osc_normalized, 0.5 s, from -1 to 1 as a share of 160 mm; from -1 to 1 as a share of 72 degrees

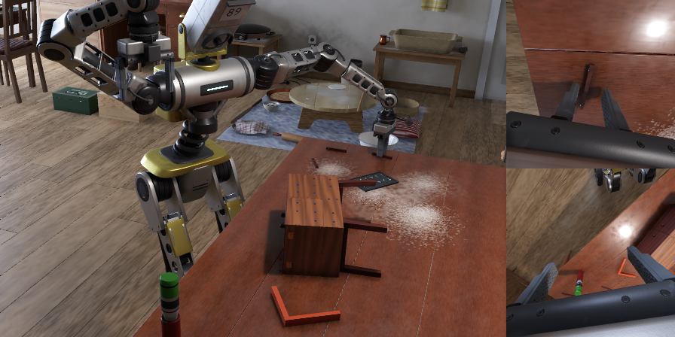R 315 -343 476, 1 0 -100, 1 100 0, 110. L 195 704 26, 0 -1 -100, 33 -94 1, 36. Base. Camera 1502 -983 885, -71 57 -41, 62 78 2

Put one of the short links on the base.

[0.000, 0.000, 0.000, 0.000, 0.000, 0.000, -1.00, 0.019, -0.049, -0.055, 0.000, 0.000, 0.000, 0.35, 0.000, 0.000, 0.000]
